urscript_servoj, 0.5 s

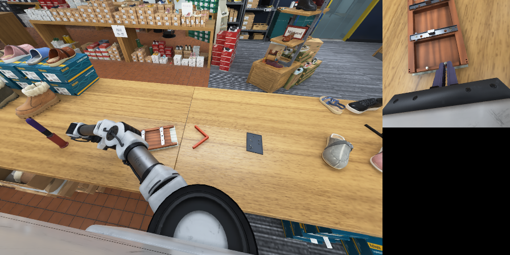R joints -46 84 -117 38 -91 105 -30, 593 480 47, 24 -60 -76, -92 -40 2, 6. Torso joints 669. Base. Head 9 50. Camera 246 12 696, 64 10 -77, 16 -99 0
servoj([-0.8113, 1.4708, -2.0443, 0.6677, -1.5812, 1.8241, -0.5252])
rq_move(241)
set_torso([0.669])
set_base([0.000, 0.000, 0.0000])
set_head([0.1565, 0.8714])

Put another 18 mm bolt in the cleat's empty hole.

servoj([-0.8185, 1.4691, -2.0429, 0.6573, -1.5806, 1.8250, -0.5283])
rq_move(255)
set_base([0.000, 0.000, 0.0001])
